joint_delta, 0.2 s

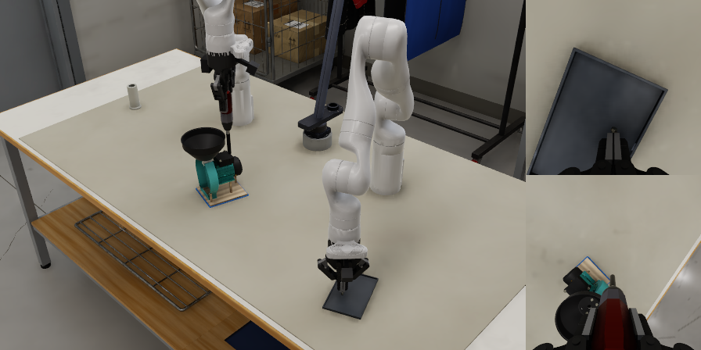R joints 36 41 -29 41 19 101 65, 461 81 364, 1 1 -100, 87 50 1, 30. L joints -26 44 -3 97 3 39 -23, 509 530 35, 0 0 -100, 70 -71 0, 0. Camera 1416 1238 1095, -57 -61 -54, -71 70 -4

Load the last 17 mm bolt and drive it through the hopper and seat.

R500500500498500501500489 L501488500498499514500515
